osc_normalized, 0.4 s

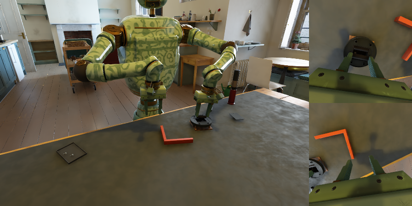R 427 -180 878, 0 0 -100, -35 -94 0, 52. L 483 74 827, -4 -11 -99, -31 -94 12, 48. Base. Camera 1074 -507 1252, -81 42 -41, 46 89 -1

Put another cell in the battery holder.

[0.000, 0.000, 0.000, 0.000, 0.000, 0.000, 0.06, 0.000, -0.020, -0.012, 0.003, 0.006, -0.037, 0.22, 0.000, 0.000, 0.000]
